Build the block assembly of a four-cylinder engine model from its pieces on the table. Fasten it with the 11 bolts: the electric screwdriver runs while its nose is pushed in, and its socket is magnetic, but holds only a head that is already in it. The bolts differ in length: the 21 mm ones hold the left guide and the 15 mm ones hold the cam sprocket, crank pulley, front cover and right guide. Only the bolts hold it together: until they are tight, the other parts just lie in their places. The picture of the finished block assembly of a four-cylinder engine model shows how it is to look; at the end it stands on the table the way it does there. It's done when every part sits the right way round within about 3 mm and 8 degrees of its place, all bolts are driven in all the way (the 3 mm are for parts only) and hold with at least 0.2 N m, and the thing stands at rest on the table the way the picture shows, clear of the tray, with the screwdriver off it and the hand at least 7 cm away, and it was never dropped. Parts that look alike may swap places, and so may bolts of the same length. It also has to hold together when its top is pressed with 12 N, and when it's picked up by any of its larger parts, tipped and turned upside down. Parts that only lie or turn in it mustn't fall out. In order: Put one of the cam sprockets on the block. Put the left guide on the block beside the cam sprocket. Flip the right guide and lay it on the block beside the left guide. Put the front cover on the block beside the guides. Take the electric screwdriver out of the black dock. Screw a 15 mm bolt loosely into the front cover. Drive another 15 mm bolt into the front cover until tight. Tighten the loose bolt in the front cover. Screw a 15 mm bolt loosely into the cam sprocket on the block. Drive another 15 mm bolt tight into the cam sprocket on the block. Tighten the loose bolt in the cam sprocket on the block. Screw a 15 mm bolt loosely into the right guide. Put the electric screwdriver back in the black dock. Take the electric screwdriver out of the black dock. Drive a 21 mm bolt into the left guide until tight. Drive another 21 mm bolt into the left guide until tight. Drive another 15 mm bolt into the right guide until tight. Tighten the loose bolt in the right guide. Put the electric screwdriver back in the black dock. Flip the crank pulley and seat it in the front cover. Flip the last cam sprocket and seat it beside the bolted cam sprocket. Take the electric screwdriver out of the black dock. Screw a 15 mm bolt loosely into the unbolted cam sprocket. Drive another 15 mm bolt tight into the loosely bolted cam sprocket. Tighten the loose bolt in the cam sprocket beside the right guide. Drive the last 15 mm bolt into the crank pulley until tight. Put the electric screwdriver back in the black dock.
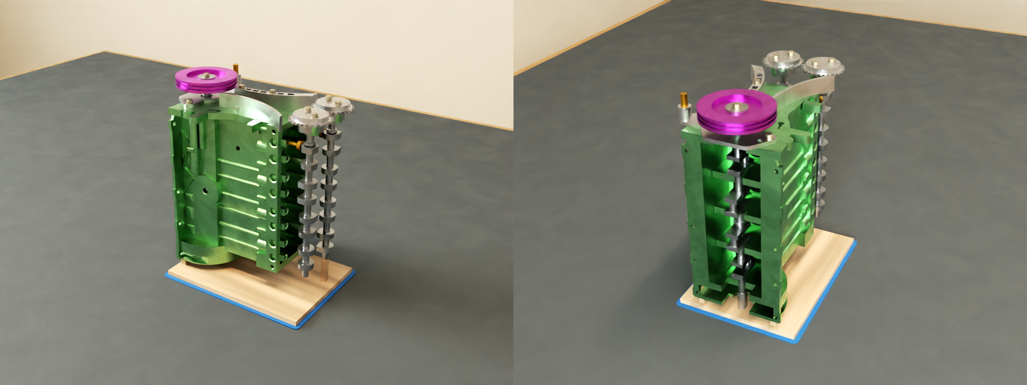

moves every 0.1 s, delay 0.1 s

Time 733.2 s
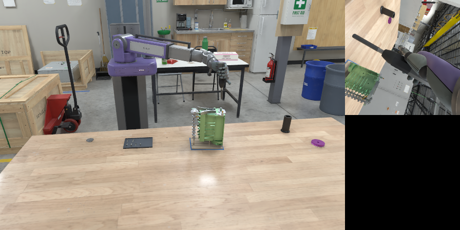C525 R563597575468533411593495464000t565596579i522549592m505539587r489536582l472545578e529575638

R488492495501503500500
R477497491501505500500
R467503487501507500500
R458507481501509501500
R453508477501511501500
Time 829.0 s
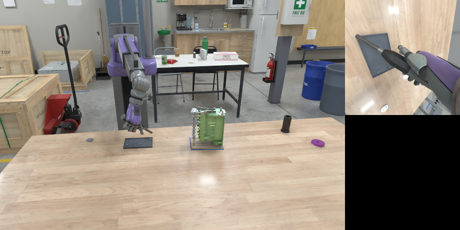C525 R440642514440576523535551421000t565596579i521545589m505536583r489533578l472541574e454584549

R480524476511497487500
R486523480510497488500
R492520486508498491500
R497517494504499494500
R500511499
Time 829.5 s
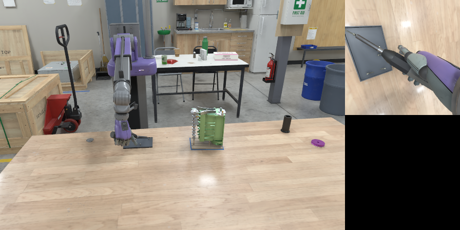C525 R433655505453581534548556433000t565596579i521545589m505536583r489533578l472541574e438592529

hold
hold
hold
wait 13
R499499502
R499500502
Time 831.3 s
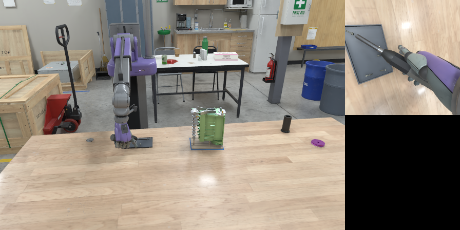C525 R433657505454582534549555432000t565596579i521545589m505536583r489533578l472541574e437595529

hold
R500500500
hold
hold
hold
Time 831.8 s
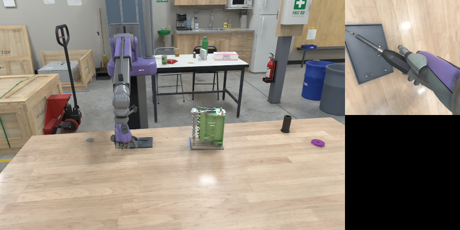C525 R433658505454582534549555432000t565596579i521545589m505536583r489533578l472541574e437596529

R499498501
hold
hold
hold
hold
hold
hold
R500499500
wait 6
R499498501
hold
hold
R500499501
hold
hold
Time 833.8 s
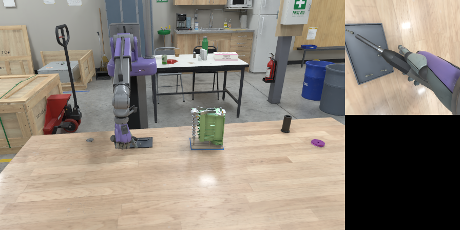C525 R433659505454582534549555432000t565596579i521545589m505536583r489533578l472541574e437596529

hold
hold
hold
R499498500500500500500
hold
hold
hold
hold
hold
R500498501
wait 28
R502497499500498500500
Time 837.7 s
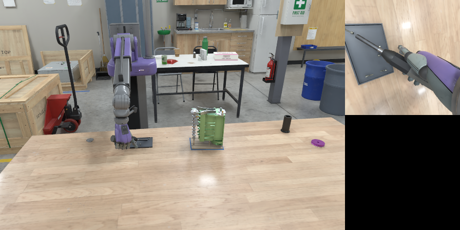C525 R434659505454582534549556433000t565596579i521545589m505536583r489533578l472541574e437596529

R506497497500495500500
R507497498500495500500
R505497500500497499500
R502498503
R501498503
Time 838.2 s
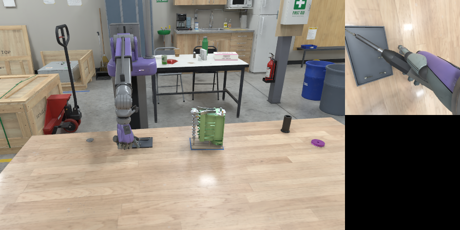C525 R436658504452582532552556436000t565596579i521545589m505536583r489533578l472541574e439596528

R501499503
R501500502
R501500502
R501499502
R501498502
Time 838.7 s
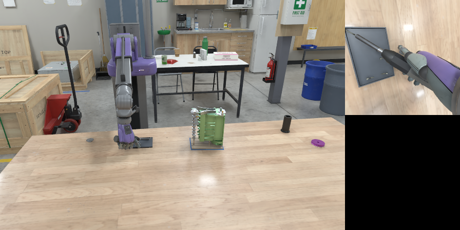C525 R437659505452582532552556436000t565596579i521545589m505536583r489533578l472541574e439596529

R501498503
hold
hold
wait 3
R499498501499500500500
hold
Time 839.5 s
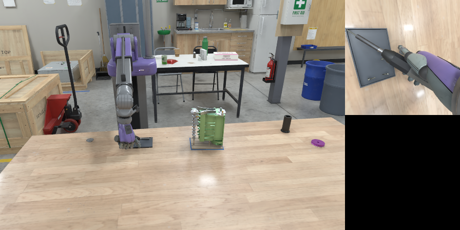C525 R437659506452582532552556436000t565596579i521545589m505536583r489533578l472541574e440596529

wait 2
R500499501
R501498501
R501497502499500501500
R501498501497498498500
R502500499493495493500
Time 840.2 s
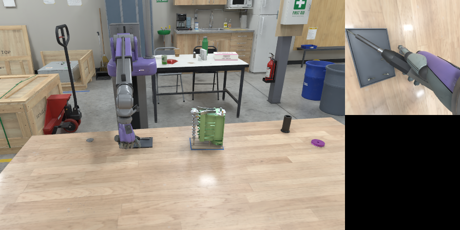C525 R437659506452582531552556435000t565596579i521545589m505536583r489533578l472541574e440596530

R503501498491493488500
R503501498490492487500
R503501497489491486500
R503501498489491486500
R503501498489492486500
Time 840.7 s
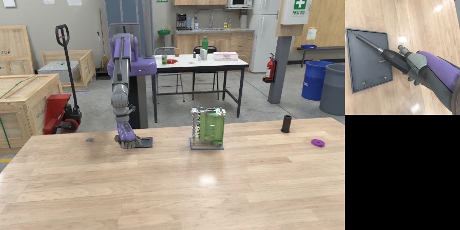C525 R440660503466593513569534436000t565596579i521545589m505536583r489533578l472541574e431598537

R504501498490492486500
R504500498490492485500
R504500498489492485500
R504499498489492486500
R504499498489492486500
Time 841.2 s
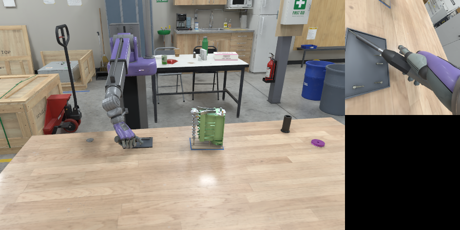C525 R442661501486599495581508442000t565596579i521545589m505536583r489533578l472541574e423602541

R504499498490492486500
R504499499490492485500
R504498499490492485500
R504498498489492485500
R504497498489493486500
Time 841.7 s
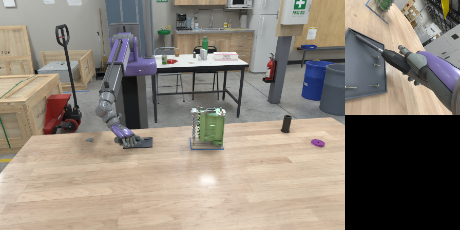C525 R445661498514596476586477455000t565596579i521545589m505536583r489533578l472541574e412611543

R504497499490493486500
R504497499490493486500
R503497499490493485500
R503496499490493485500
R503496499490493486500
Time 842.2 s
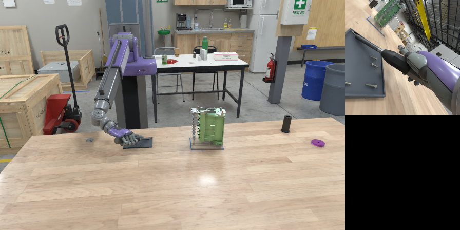C525 R448660496537586464583452471000t565596579i521545589m505536583r489533578l472541574e406620543

R503496499490493486500
R503496499490493486500
R501497500493495488500
R500499500497497493500m500499495
R500501501500499497500
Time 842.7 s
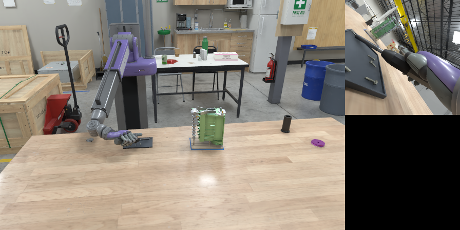C525 R451658495560567457571430490000t565596579i521545589m505536583r489533578l472541574e401632539

R500500501501500499500
hold
hold
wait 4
R500498502
hold
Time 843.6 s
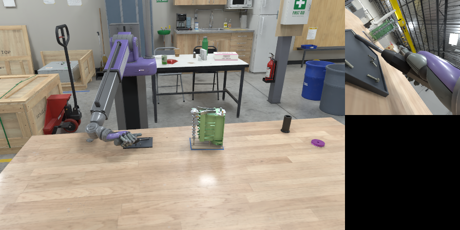C525 R451658495562566458570429490000t565596579i521545589m505536583r489533578l472541574e401633539

hold
hold
R499495499
R497490498
R496485497
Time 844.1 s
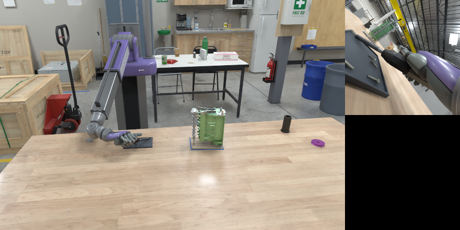C525 R451658495562566457570429490000t565596579i521545589m505536583r489533578l472541574e401632539

R495482497501500501500
R496484497
hold
hold
hold
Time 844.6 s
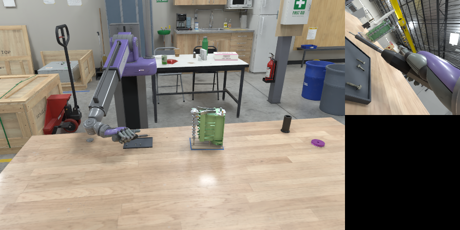C525 R450652494561567458570430490000t565596579i521545589m505536583r489533578l472541574e400627538

hold
hold
hold
hold
hold
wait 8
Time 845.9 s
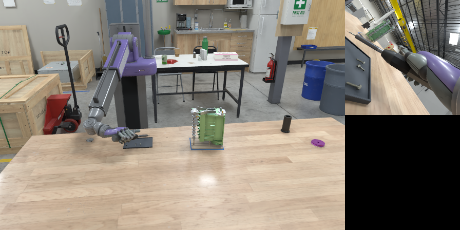C525 R449652494561567458570430490000t565596579i521545589m505536583r489533578l472541574e400627538

hold
hold
hold
hold
hold
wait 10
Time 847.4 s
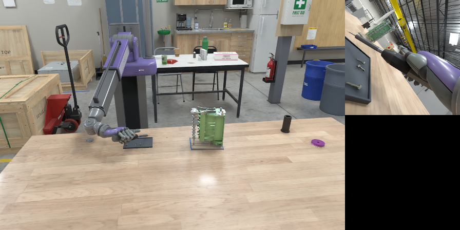C525 R449652494561567458570430490000t565596579i521545589m505536583r489533578l472541574e400627538

hold
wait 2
R502493501501499501500
R506487500501498503500
R513479500501496506500
R520473501502495510500
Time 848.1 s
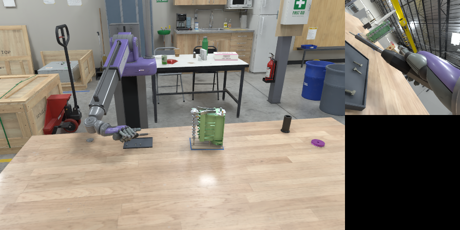C525 R451650494560569459572431491000t565596579i521545589m505536583r489533578l472541574e401625537

R527467503503494513500
R531462504503494516500
R534459506503494518500
R536456507503496519500
R537455507502498519500
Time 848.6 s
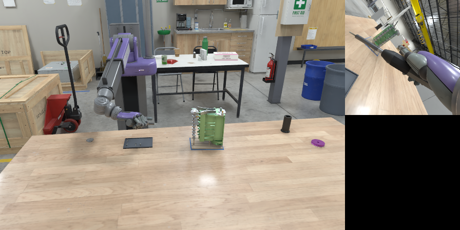C525 R466634495544584468588452496000t565596579i521545589m505536583r489533578l472541574e415601534

R537455507501499519500
R537455507499501519500
R537456507498502518500
R538456506496504518500
R539457505494505517500
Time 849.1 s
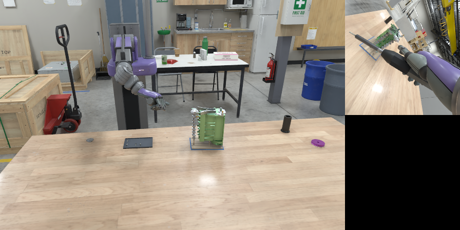C525 R485611498511594466599486495000t565596579i521545589m505536583r489533578l472541573e446566538

R539460504492505516500
R540462503490505515500r500499496
R540464502488506514500
R540465500486506513500
R539467499485505512500
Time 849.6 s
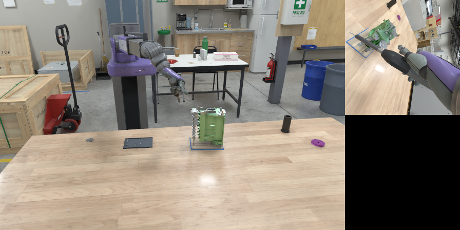C525 R503595499486587453599508486000t565596579i521545589m505536583r489532578l472541573e469550545

R540469498485505511500
R541471498484505510500
R542472498483504509500
R545476499483503508500r500499496
R547480500483502507500
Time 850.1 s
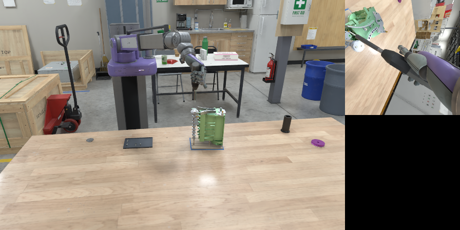C525 R525579496466565432594521473000t565596579i521545589m505536583r489532578l472541573e501540556

R546485502484501505500
R541490504485501504500
R534496505488500503500m500499495
R527501505491499502500
R516506504495499500500
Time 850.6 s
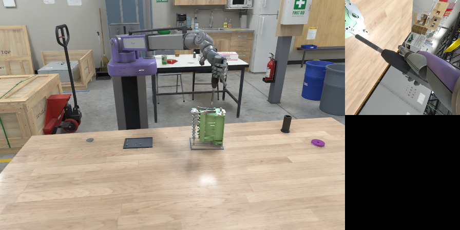C525 R544574497461545420592520467000t565596579i521545589m505536583r489532578l472541573e521545563

R506511503r500499496
R499510502i500498496
R498504501500500500500
hold
hold
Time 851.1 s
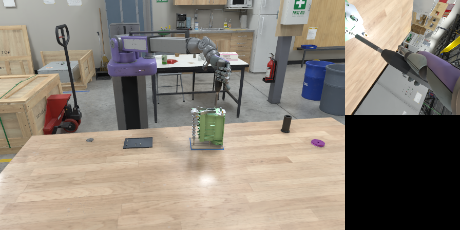C525 R546578497461543418592519466000t565596579i521545589m505536583r489532577l472541573e523549565

hold
hold
hold
hold
hold
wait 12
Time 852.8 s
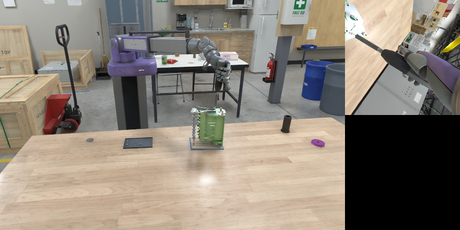C525 R546578497461543418592519467000t565596579i521545589m505536583r489532577l472541573e523549565

hold
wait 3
R499499502
R498501503
R497503503
R497502503
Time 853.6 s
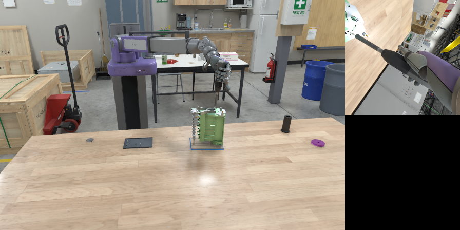C525 R546579497461543418592519467000t565596579i521545589m505536583r489532577l472541573e523550565

R498500502
R499499501
Rr500499495
R499499500
R499499500
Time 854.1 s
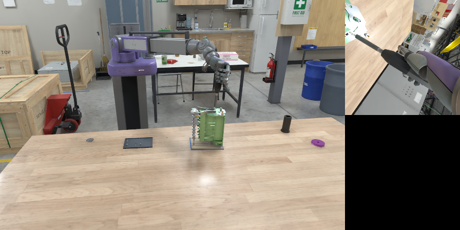C525 R546579498462543418592519467000t565596579i521545589m505535583r489532577l472541573e522551565

R499499500i500498496
R499498500
R499498500
R499498500m500499495
R499498500
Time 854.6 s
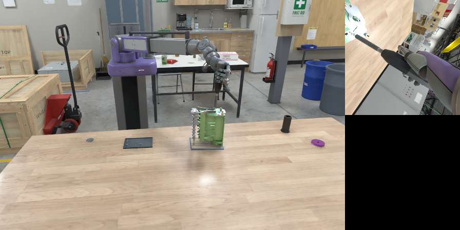C525 R546580497461543419592519467000t565596579i521544589m505535582r489532577l472541573e523551564

hold
R499498500
Ri500498496
R499499501
R499499503
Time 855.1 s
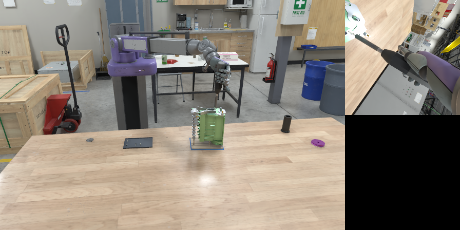C525 R546580497461543418592519467000t565596579i521544589m505535582r489532577l472541573e523551564

hold
hold
R498498502
hold
hold
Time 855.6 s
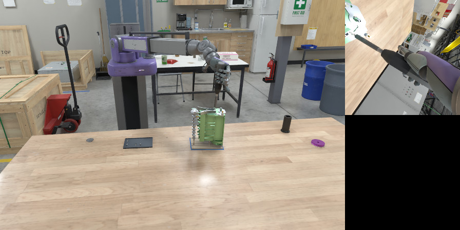C525 R546580497462543418592519467000t565596579i521544589m505535582r489532577l472541573e522551565

hold
hold
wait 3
R498497503499500499500
R498497506497499498500
R498497508496499498500
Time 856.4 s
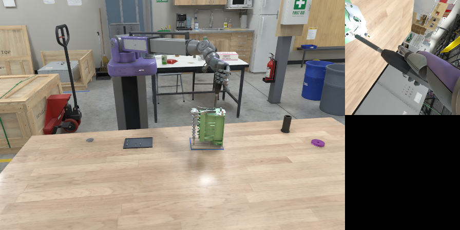C525 R546580497462543418592519466000t565596579i521544589m505535582r489532577l472541573e522551565

R498497508496500499500
R497496507496500499500
R498496507496500499500
R498496508495500499500
R498497508496500499500
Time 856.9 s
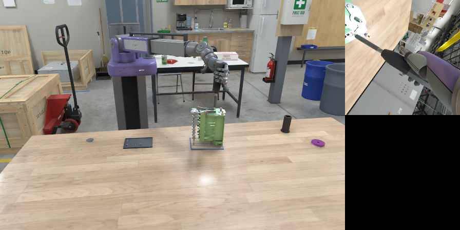C525 R545579500463537415593514466000t565596579i521544589m505535582r489532577l472541573e520554570

R498498508496500499500
R498498507496500499500
R498498507496500499500
R498499504
R498500502
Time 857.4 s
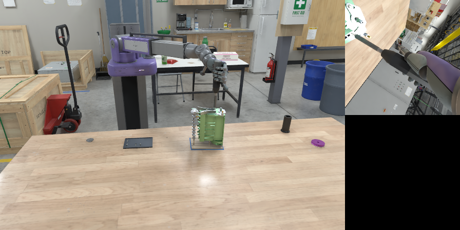C525 R545579504464530412593510465000t565596579i521544589m505535582r489532577l472541573e519558575

R498500501
R498500501
hold
R499499501
R499499501
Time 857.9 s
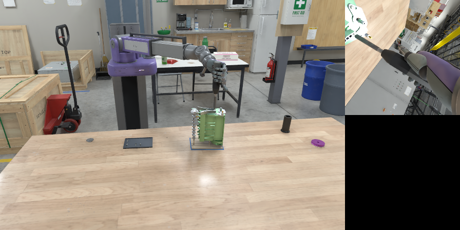C525 R545580504464530412593510465000t565596579i521544589m505535582r489532577l472541573e519559575

R499499501
R499499501
R499499501
R499500501
hold
